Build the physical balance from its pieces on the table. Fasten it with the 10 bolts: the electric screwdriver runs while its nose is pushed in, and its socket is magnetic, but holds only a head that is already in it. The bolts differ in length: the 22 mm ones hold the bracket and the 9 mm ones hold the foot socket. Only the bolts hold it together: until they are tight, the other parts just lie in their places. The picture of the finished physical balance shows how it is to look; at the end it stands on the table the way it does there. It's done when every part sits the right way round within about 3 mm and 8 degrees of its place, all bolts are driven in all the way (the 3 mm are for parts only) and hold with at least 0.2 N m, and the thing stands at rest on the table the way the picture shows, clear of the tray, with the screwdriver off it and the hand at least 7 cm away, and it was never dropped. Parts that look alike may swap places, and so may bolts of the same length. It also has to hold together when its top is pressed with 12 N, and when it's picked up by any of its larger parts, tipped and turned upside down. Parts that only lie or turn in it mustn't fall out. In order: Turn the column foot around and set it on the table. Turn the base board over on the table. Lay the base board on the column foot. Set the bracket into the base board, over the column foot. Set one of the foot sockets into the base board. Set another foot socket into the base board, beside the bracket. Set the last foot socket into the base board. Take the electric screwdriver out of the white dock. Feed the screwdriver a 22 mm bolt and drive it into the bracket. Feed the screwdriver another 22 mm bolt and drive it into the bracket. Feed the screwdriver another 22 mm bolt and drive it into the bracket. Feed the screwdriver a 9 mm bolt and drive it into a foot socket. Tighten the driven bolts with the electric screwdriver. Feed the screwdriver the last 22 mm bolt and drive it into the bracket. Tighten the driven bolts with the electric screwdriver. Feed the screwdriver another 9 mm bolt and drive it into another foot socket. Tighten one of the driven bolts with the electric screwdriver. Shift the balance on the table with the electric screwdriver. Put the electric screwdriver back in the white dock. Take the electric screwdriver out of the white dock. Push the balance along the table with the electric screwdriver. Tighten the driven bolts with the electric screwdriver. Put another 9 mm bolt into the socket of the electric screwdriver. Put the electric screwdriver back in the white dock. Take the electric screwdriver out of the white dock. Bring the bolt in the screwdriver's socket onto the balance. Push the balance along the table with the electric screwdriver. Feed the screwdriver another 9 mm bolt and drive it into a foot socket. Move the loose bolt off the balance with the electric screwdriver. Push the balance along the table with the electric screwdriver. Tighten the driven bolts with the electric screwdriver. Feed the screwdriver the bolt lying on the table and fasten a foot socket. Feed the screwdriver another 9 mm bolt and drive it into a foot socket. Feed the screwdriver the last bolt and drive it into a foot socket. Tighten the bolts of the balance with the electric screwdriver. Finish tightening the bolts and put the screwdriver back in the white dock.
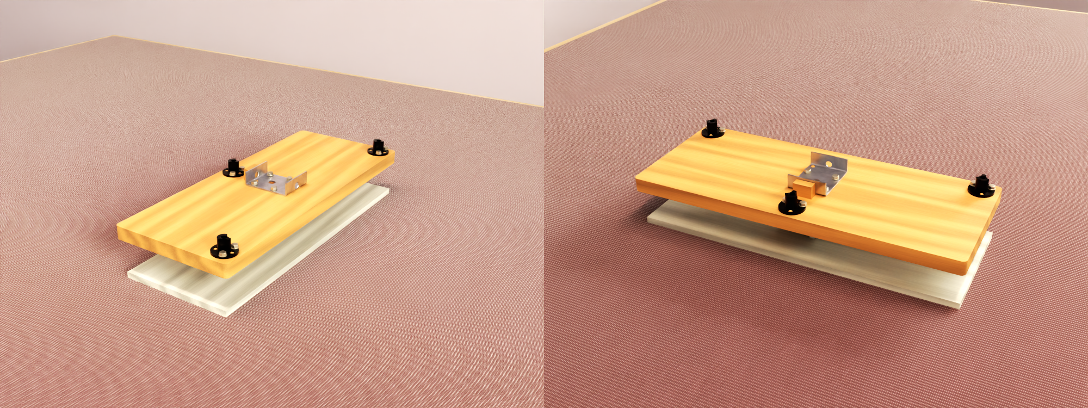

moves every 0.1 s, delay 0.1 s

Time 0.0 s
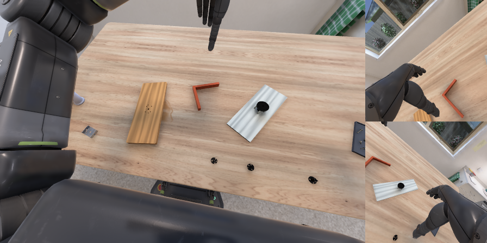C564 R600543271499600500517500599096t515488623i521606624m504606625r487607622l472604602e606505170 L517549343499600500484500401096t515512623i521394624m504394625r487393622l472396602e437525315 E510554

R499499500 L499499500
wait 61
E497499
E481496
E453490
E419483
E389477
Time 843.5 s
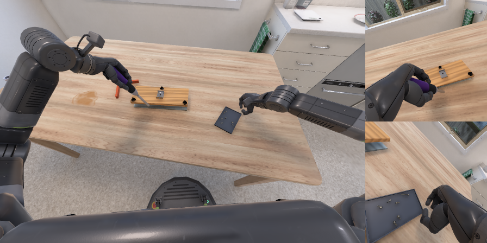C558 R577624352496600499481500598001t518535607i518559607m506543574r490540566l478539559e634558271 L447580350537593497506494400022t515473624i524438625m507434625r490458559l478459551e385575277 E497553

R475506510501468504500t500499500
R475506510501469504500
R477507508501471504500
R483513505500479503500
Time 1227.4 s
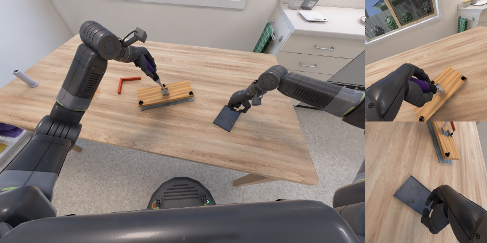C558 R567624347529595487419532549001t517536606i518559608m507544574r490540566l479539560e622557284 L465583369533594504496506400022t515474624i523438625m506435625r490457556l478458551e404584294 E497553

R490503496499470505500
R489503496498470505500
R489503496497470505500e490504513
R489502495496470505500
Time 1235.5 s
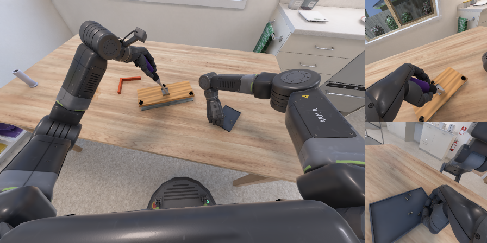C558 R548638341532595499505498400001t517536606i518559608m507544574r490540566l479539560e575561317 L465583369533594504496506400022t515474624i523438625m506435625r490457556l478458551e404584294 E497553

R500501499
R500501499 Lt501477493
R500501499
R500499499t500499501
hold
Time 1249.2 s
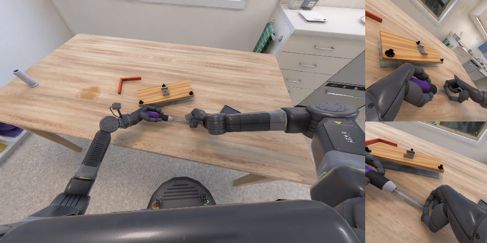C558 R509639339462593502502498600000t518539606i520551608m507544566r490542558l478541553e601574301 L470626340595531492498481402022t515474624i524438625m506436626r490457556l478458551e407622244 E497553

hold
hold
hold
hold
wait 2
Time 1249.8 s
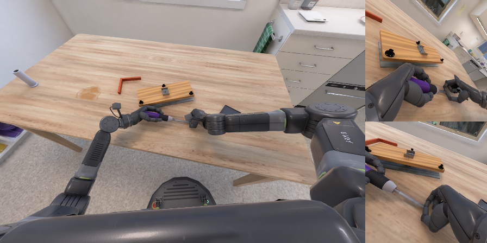C558 R508639339462593502502498600000t518539606i520551608m507544566r490542558l478541553e601574301 L470626340595531492498481402022t515474624i524438625m506436626r490457556l478458551e407622244 E497553

L500498499500500501500
L500498500496499501500
L500499500491497501500
L500499500486495501500
R499500499 L500499500481494501500
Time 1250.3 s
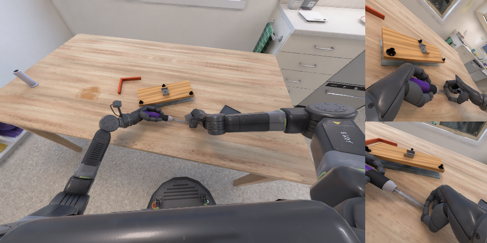C558 R508639339462593502502498600000t518539606i520551608m507544566r490542558l478541553e601574301 L470626340595531492501473404022t515474624i524438625m506436626r490457556l478458551e407621245 E497553

L500499500479493501500
R500499499 L500500500477493502500
R499499499i500496498 L500499500478493502500
R499500500 L499499500478493501500
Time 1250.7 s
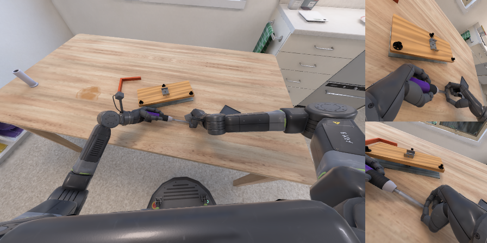C558 R508640339462593502502498600000t518539606i519551608m507544566r490542558l478541553e601574301 L470626340595530492510446416022t515474624i524438625m506436626r490457556l478458551e405620249 E497553

R500499500 L499499500478493501500
R500500499 L500500499477493501500
R500499499 L500500499478493501500
R500500499 L500500499478493501500
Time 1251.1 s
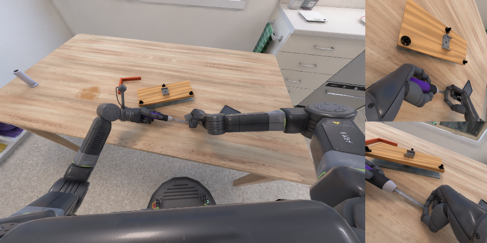C558 R508639339462593502502498600000t518539606i519551608m507544566r490542558l478541553e601574301 L470626340596527493517423438022t515474624i524438625m506436626r490457556l478458551e405618255 E497553

R499500499 L500499499479493502500
L500499499482494502500
R499499499 L500499499494498501500
L500499499507503500500
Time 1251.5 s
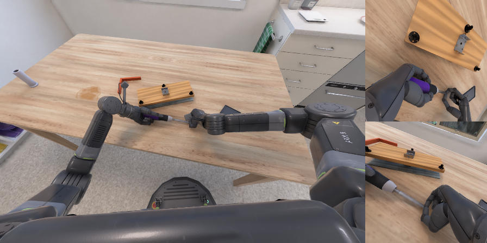C558 R508639339462593502502498600000t518539606i519551608m507544566r490542558l478541553e601574301 L470626340596526494522410463022t515475624i524438625m506436626r490457556l478458551e406616261 E497553

L500498499517505500500
R499498499 L501498499521506501500
L501498499522507501500
L501498499523507500500
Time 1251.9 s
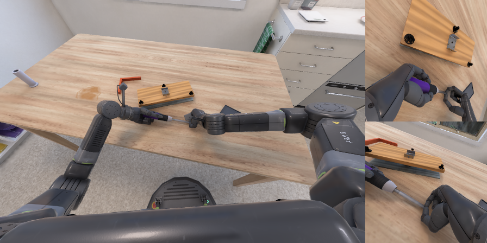C558 R508639339462593502502499600000t518539606i519551608m507544566r490542558l478541553e601574301 L470626340596528493519421442022t515475624i524438625m506436626r490457556l478458551e405617257 E497553

R499500500t501503499 L501498499523507500500
L501498499523507500500
R500500499 L501498499523507500500
L501499499522507500500
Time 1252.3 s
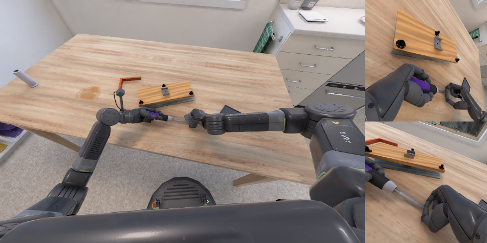C558 R508639339462593502502498600000t518538606i519551608m507544566r490542558l478541553e601575301 L470626340595530492510447416022t515474624i524438625m506436626r490457556l478458551e405619250 E497553

L501499499522507500500
L501499499522507500500
L501499499519506500500
L501499499515504500500
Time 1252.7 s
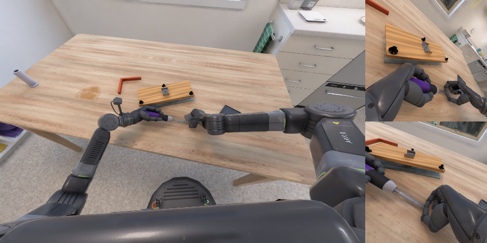C558 R508639339462593502502498600000t518538606i519551608m507544566r490542558l478541553e601575301 L470626340594532492501473404022t515474624i524438625m506436626r490457556l478458551e406620245 E497553

L501499499510502500500
hold
hold
Ri501496497
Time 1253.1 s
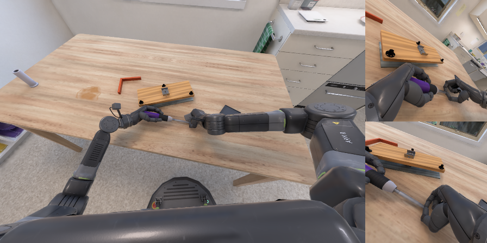C558 R508639339462593502502498600000t518539606i519551608m507544566r490542558l478541553e601575301 L470626340594532493498482402022t515475624i524438625m506436626r490457556l478458551e406621244 E497553

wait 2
Rt500502500i500497498
R501500500i500498498m500500501r500500501l500500501
R504500500m500500502r500500502l501500502
R507500500m500500503l501499502
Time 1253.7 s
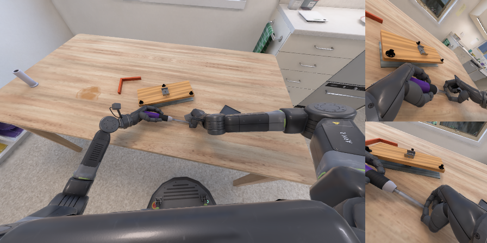C558 R508639339462593502502498600000t518539606i519551608m507544566r490542559l478541553e601575301 L470626340595532493498482402022t515474624i524438625m506436626r490457556l478458551e406621244 E497553

R509499500500501500500t499501500i500498499r500499502l500499502e507495497
R511499499m500500502r500499502l500499502
R509499499m500500502
R506499499r500500502
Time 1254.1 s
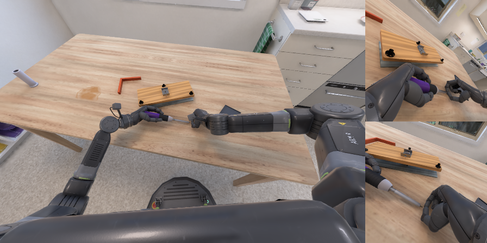C558 R512639339462593502503498600000t518539606i519551607m507543569r490541562l479539556e603573300 L471626340595532493499482402022t515474624i524438625m506436626r490457556l478458551e407621244 E497553

R503499500l500500501
Rm499500501
hold
hold
hold
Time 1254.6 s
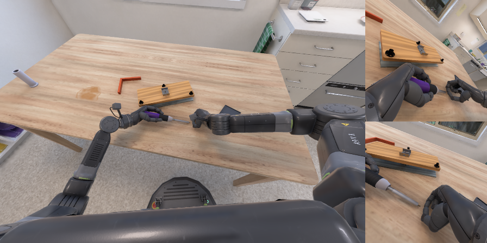C558 R513639339462593502503498600000t518539606i519551607m506543571r490541563l479539557e605573299 L470626340595532493499481402022t515474624i524438625m506436626r490457556l478458551e406621244 E497553

hold
hold
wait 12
Li497510496
hold
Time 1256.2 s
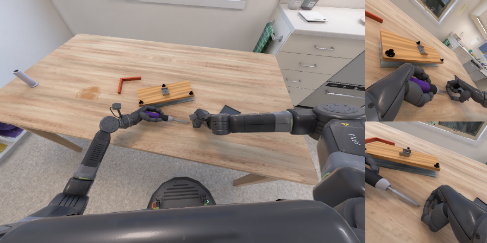C558 R513639339462593502503498600000t518539606i519551607m506543571r490541563l479539557e605573299 L470626340595532493499481402022t515474624i524438625m506436626r490457556l478458551e406621244 E497553

hold
Lt500477493
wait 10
Li499510497
hold
Lt499477493
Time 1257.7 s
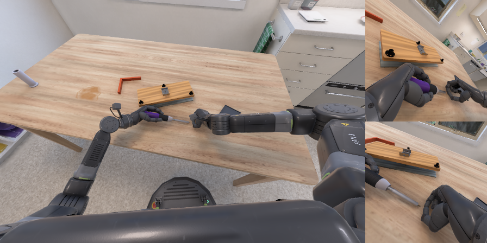C558 R513639339462593502503498600000t518539606i519551607m506543571r490541563l479539557e605573299 L470626340595531493499481402022t515474624i524438625m506436626r490457556l478458551e406621244 E497553

Lm500512494
hold
hold
Lm500512495
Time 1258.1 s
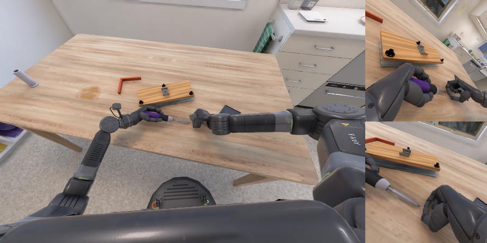C558 R513639339462593502503498600000t518539606i519551607m506543571r490541563l479539557e605573299 L470626340595532493499481402022t515474624i524438625m506436625r490457556l478458551e406621244 E497553

hold
hold
Lt500477493
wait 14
Lt501476493
hold
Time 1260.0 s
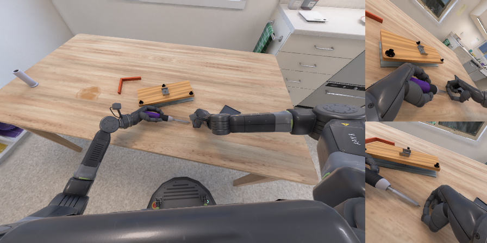C558 R513639339462593502503498600000t518539606i519551607m506543571r490541563l479539557e605573299 L470626340595532493499481402022t515474624i524438625m507436625r490457556l478458551e406621244 E497553

hold
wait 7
L500498499
R501498499 L500497499
R501497499 L500496499500501501500
